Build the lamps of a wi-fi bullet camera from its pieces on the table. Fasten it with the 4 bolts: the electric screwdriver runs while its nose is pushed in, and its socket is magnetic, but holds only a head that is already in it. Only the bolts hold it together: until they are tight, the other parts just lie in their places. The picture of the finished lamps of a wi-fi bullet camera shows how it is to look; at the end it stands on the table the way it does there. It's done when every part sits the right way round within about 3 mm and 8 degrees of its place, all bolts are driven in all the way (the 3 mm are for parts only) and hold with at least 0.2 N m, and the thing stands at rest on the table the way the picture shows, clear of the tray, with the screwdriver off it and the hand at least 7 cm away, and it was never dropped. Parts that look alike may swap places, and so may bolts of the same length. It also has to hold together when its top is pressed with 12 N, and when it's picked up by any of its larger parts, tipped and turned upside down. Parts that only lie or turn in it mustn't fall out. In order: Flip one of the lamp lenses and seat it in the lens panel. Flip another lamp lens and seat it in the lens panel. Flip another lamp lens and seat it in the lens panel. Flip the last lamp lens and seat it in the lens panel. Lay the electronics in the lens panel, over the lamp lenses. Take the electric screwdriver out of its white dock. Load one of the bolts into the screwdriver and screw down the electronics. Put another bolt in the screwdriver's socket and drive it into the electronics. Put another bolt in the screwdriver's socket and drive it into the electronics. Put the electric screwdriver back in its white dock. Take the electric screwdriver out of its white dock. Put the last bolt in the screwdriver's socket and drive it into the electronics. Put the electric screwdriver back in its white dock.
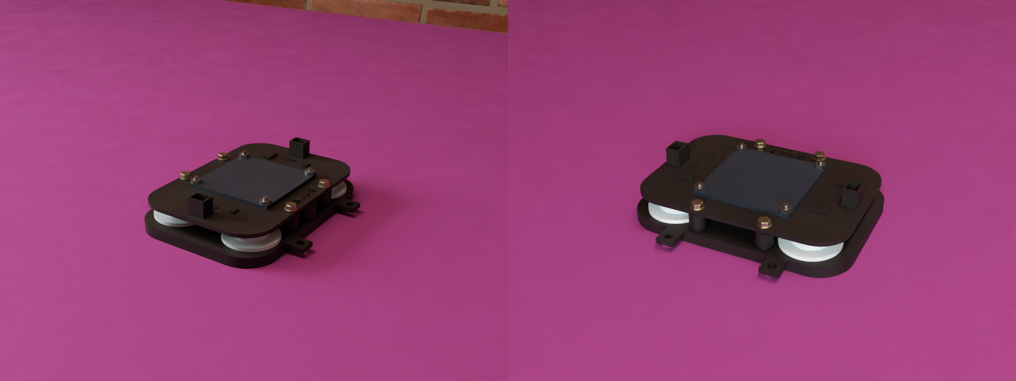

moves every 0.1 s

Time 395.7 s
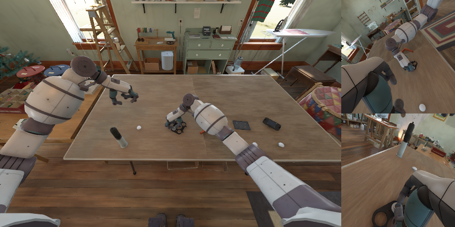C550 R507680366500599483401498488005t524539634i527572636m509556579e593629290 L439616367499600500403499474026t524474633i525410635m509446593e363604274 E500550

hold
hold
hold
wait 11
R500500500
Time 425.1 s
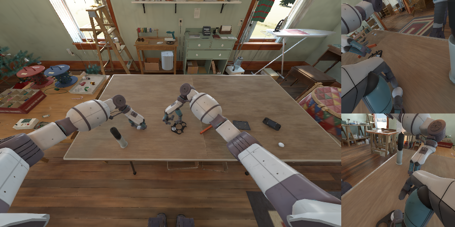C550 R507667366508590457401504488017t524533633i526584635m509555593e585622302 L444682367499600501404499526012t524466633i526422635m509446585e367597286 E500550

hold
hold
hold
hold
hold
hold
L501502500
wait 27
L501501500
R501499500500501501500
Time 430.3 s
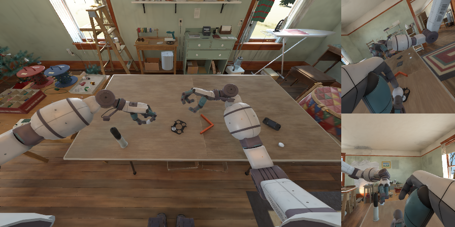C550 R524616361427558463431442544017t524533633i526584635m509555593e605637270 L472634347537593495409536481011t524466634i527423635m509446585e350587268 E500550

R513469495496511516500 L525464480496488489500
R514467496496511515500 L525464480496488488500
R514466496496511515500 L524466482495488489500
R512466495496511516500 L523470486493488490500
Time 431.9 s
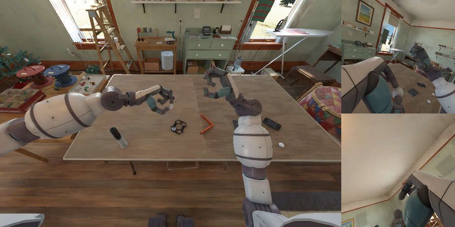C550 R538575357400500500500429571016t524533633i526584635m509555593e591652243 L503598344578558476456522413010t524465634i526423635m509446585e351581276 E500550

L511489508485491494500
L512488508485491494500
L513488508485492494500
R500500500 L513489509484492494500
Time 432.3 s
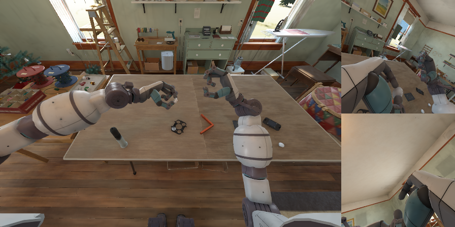C550 R538575357400500500500429571016t524533633i526584635m509555593e591652243 L509593348586545474469505405010t524465634i526423635m509446585e355584280 E500550

L513490508484491495500e511509509
L512489507484491495500
L512488506485492494500
L511490506485492494500
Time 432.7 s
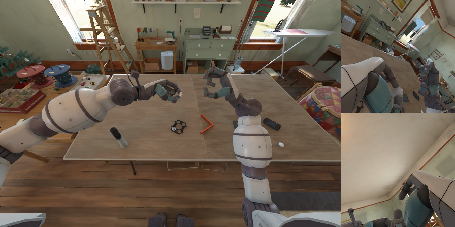C550 R538576358400500500500429571016t524533633i526584635m509555593e591652243 L514588352592531475480483403010t524465634i526423635m509446585e360589284 E500550

L512489507484492495500
L513489507484491495500
L515490506485491494500
L515490505485492494500
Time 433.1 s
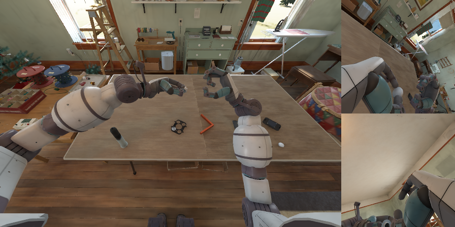C550 R538576358400500500500429571016t524533633i526584635m509555593e591652243 L520583355597518482489462408010t524465634i526423635m509446585e367595287 E500550

L515489506484492494500
L514490506484492495500e519510513
L514490506485492495500
L513489506485492495500
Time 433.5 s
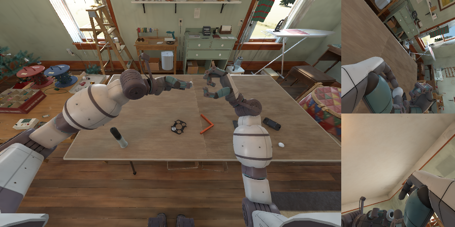C550 R538575358400500500500429571016t524533633i526584635m509555593e591652243 L526577358599506490496442418010t524465634i526423635m509446585e375600292 E500550

L512490505487493495500
L510492504490494496500
L507495502493496498500
L503498501496498499500
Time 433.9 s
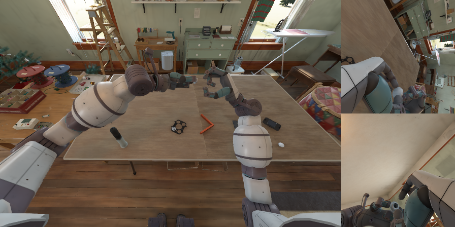C550 R538575357400500500500429571016t524533633i526584635m509555593e591652243 L530574360600500498499430429010t524465634i526423635m509446585e382603296 E500550

hold
hold
hold
hold
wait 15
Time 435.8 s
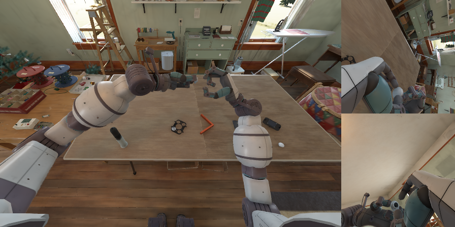C550 R538575358400500500500429571016t524533633i526584635m509555593e591652243 L530574360600499499499429429010t524465634i526423635m509446585e382603296 E500550

R498499502
R495498504
R493496506
R490495507
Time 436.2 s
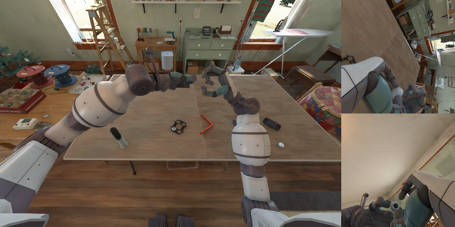C550 R536574359400500500500429571016t524533633i526584635m509555593e590651245 L530574360600499499499429429010t524465634i526423635m509446585e382603296 E500550

R489495507
R489497505e500499505
R491498503
R494499501
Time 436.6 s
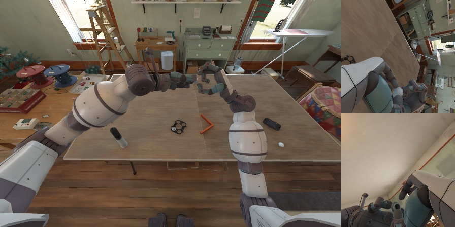C550 R531573361400500500500429571016t524533633i526584635m509555593e590651248 L530574360600499499499429429010t524465634i526423635m509446585e382603296 E500550

R496499500
hold
hold
R500500499t500502500i500498500
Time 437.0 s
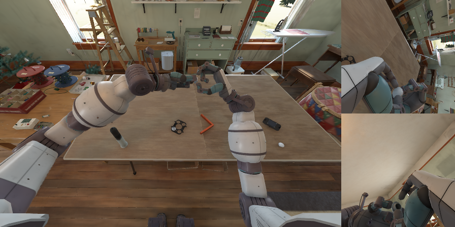C550 R531573361400500500500429571016t524533633i526584635m509555593e590651248 L530574360600499499499429429010t524465634i526423635m509446585e382603296 E500550

Rt500505500i500495500
R500500500
Ri500495500
Ri501495500
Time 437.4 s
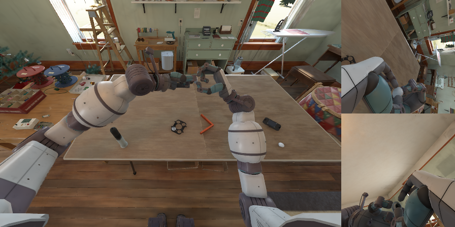C550 R531573361400500500500429571009t524537633i526578635m509555593e589651248 L530574360600499499499429429010t524465634i526423635m509446585e382603296 E500550

Rt500501500i501495500
Rt500496500i501495500
Rt500496500i500495500
Rt500502499i500499499
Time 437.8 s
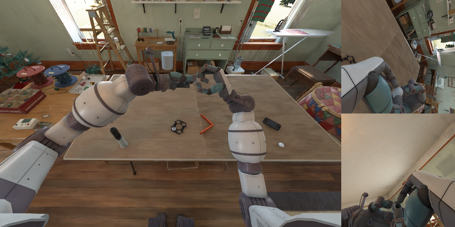C550 R531573361400500500500429571009t524535633i527572635m509555593e589651248 L530574360600499499499429429010t524465634i526423635m509446585e382603296 E500550

Rt500506499i500499499m500500497
Rm500499496
Rt500505499i500498499m500500496
Ri501496499m500500496
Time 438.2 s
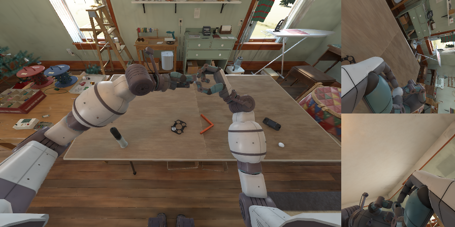C550 R531573361400500500500429571005t524538633i527572635m509555588e589651248 L530574360600499499499429429010t524465634i526423635m509446585e382603296 E500550

Rt501506498i501495498m500500496
Rm500500496
Rt501507498i501494498m500500496
Rm500500496
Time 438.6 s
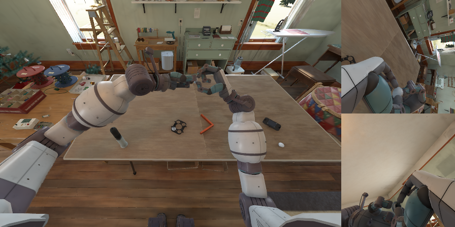C550 R531573361400500500500429571004t524539634i527572635m509555583e590651248 L530574360600499499499429429010t524465634i526423635m509446585e382603296 E500550

Rm500500496
hold
Rm500501498
hold
Rm500501499
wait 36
Lt500498499i500504499
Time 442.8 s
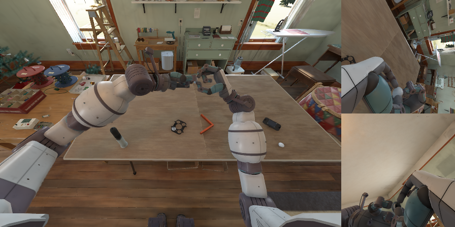C550 R531573361400500500500429571005t524539634i527572636m509556579e590651248 L530574360600499499499429429010t524465634i526423635m509446585e382603296 E500550

Lt500499499i500502499
Lt500501500i501500500
Li500499500
Lt500501500i500499500
Lt500501500i499499500
Lt500503500i500497500
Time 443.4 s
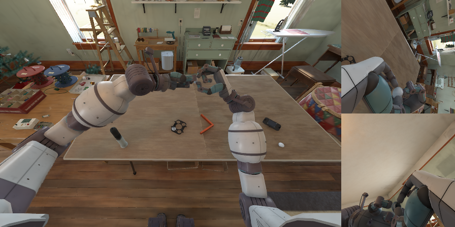C550 R531573361400500500500429571005t524539634i527572636m509556579e590651248 L530574360600499499499429429013t524467633i526421635m509446585e382603296 E500550

Lt500507501i499492500m500500502
Ri501494497 Lt500510500i498488499m500500505
Lt500506500i499491500m500500506
Lt500501499i499496500m500500505
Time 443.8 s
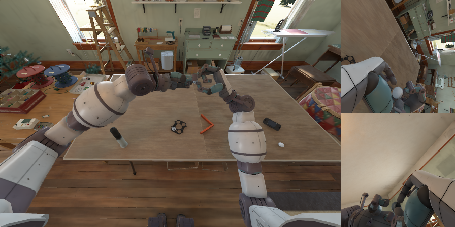C550 R531573361400500500500429571005t524539634i527572636m509556579e589651248 L530574360600499499499429429028t524476634i525410635m509446590e382603296 E500550

Lt500498500
Lm500500502
L499500500
L498500500
L493500500
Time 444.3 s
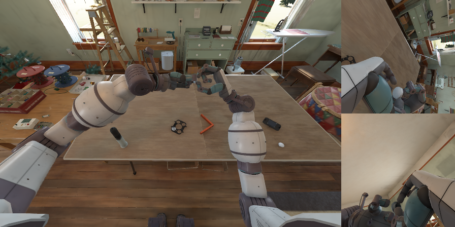C550 R531573361400500500500429571005t524539634i527572636m509556579e589651248 L530574360600499499499429429026t524474634i525410635m509446593e382603296 E500550

R501500500 L487500500e487493493
R503500502500500499500 L479500500
R506502504501500498500 L472501500
R507508508502499495500 L467501500
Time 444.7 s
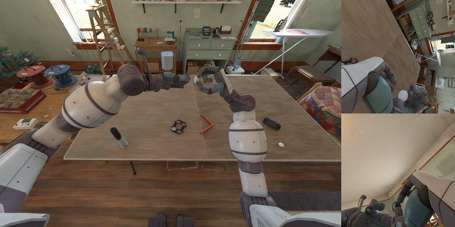C550 R532574362400501500499429570005t524539634i527572636m509556579e590651249 L522574360600499499499429429026t524474634i525410635m509446593e374600291 E500550

R507514513503498491500 L464500501
R504519520504498487500 L468500501e472485480
R499524525505498485500 L475503499
R496526526505497483500 L484502499
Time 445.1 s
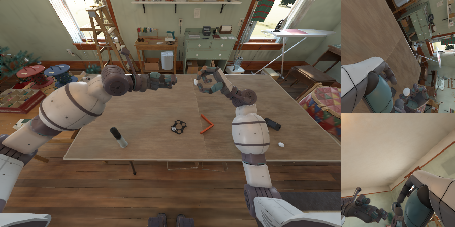C550 R533582370402518497485426566005t524539634i527572636m509556579e596646257 L508574360600499499499429429026t524474634i525410635m509446593e363595283 E500550

R497525526506497482500 L492500500
R498525525506497482500
R498527525506498482500 L500500500
R498527526506498482500
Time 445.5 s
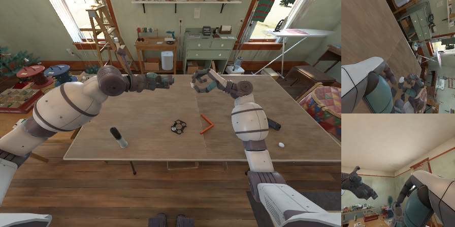C550 R532594380410543496463428558005t524539634i527572636m509556579e602638269 L506574360600499499499429429026t524474634i525410635m509446593e361594281 E500550

R497527525506498482500 L500500500
R496527524505497482500
R497528522505497482500
R497527522506498482500
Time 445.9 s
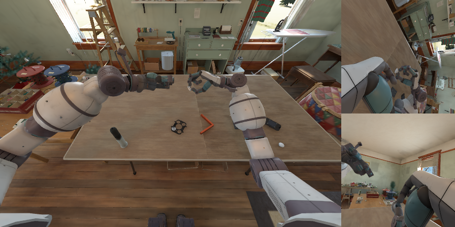C550 R531606390422562496445434551005t524539634i527572636m509556579e605630280 L506574360600499499499429429026t524474634i525410635m509446593e361594281 E500550

R497528521506498482500
R497527516506496483500
R497528509506494484500
R497530499505492485500
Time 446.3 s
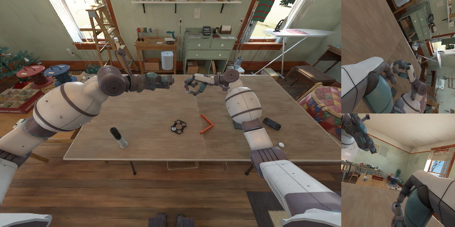C550 R531620398442581498425447541005t524539634i527572636m509556579e606624288 L506574360600499499499429429026t524474634i525410635m509446593e361594281 E500550

R498533489504490485500
R497534484504489486500
R494534483504489487500
R494534482504488487500
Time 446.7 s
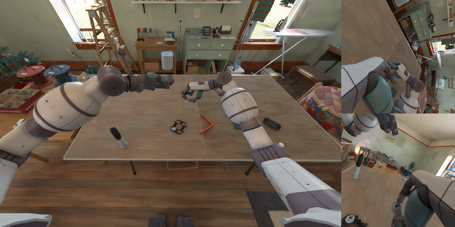C550 R530636392460592496411462525005t524539634i527572636m509556579e607623288 L506574360600499499499429429026t524474634i525410635m509446593e361594281 E500550

R495534481504488486500
R495534481503488486500
R495534482503488487500
R495533483503488487500
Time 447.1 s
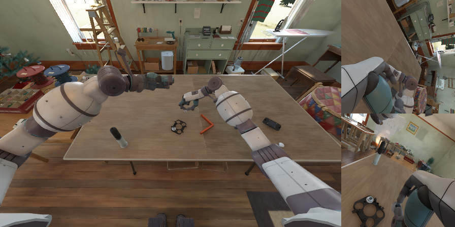C550 R528651384480598496402480506005t524539634i527572636m509556579e607623288 L506574360600499499499429429026t524474634i525410635m509446593e361594281 E500550

R495533482503488487500
R495534484503490489500
R496534487503492491500
R497531490502494494500
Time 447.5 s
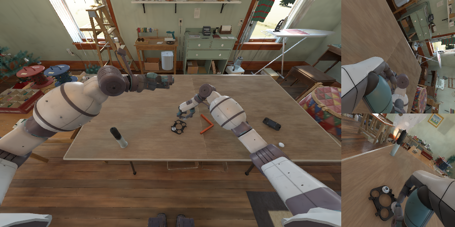C550 R527666377497600499400497491005t524539634i527572636m509556579e607624287 L506574360600499499499429429026t524474634i525410635m509446593e361594281 E500550

R499526493501497496500
R499521496
R499515499
R499509500
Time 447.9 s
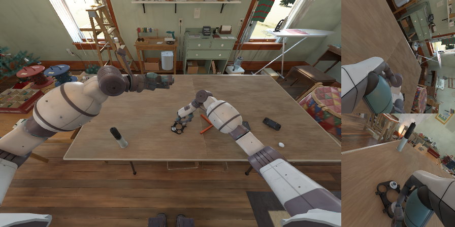C550 R527675376500600500401500488005t524539634i527572636m509556579e605626286 L506574360600499499499429429026t524474634i525410635m509446593e361594281 E500550

R500505500t500506497
R500502499
hold
hold
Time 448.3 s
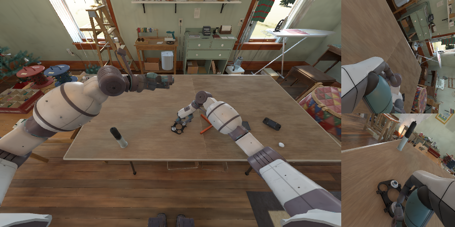C550 R527677375500600500401500488005t524539634i527572636m509556579e605626286 L506574360600499499499429429026t524474634i525410635m509446593e361594281 E500550

hold
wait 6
Ri501494496
hold
hold
